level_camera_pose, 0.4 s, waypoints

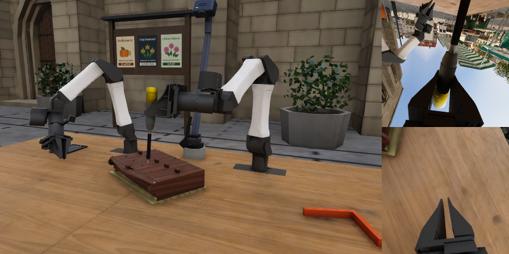R -473 304 981, 20 80 -56, -57 -37 -74, 12. L -126 118 832, -99 -7 13, -12 -5 -99, 29. Camera 368, 0 19 98, 100 -1 0
R382576495520580444443463426012 L468530458401493513488495401029

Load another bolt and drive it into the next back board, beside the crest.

R369580511504590456453463420012 L469533459401496515485497401024
